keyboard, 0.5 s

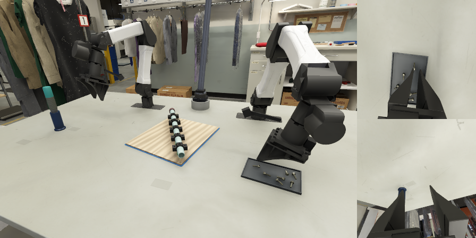R -383 254 858, -26 91 -32, 77 0 -63, 61. L 228 341 473, -26 96 10, 56 6 82, 14. Camera 381, -2 41 91, 100 4 0

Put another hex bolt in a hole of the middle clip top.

L> d1 f7 s7 i3 q10 l1
